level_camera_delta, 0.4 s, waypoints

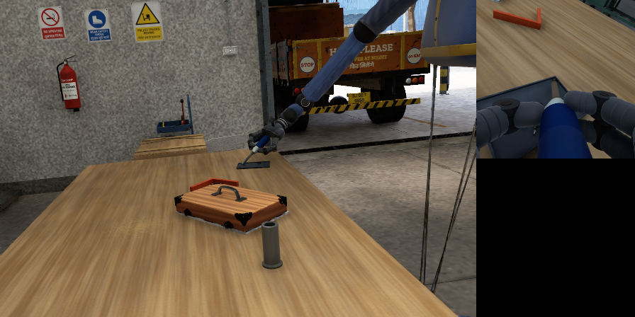R 48 397 1859, -69 48 -54, -70 -25 67, 19, tips 0 -22 157, 15 17 159, -15 22 159. Base. Camera 1222, -2 23 97, 100 8 0

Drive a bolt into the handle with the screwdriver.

R500502501500501501485t500514494i500492496m500484493 B500500500
